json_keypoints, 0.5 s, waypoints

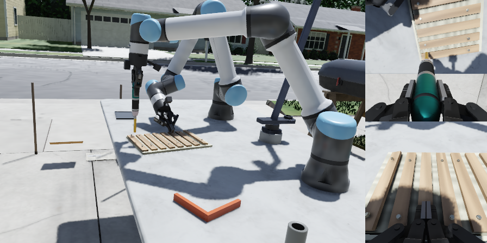R 450 -119 37, -15 84 -52, 98 18 0, 0. L 622 -81 214, 3 0 -100, 0 100 0, 29. Camera 846 1185 443, -31 -91 -26, -95 31 7
{"right": {"points": [467.9, -219.8, 99.3, 440.2, -120.7, 36.8, 459.9, -117.2, 36.8]}, "left": {"points": [617.9, -80.2, 333.5, 621.9, -56.0, 213.5, 621.9, -105.5, 213.7]}}

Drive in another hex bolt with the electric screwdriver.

{"right": {"points": [467.1, -218.9, 94.8, 439.2, -120.6, 31.0, 458.8, -117.1, 30.9]}, "left": {"points": [630.8, -78.3, 333.4, 635.2, -59.0, 213.4, 635.2, -98.8, 213.6]}}
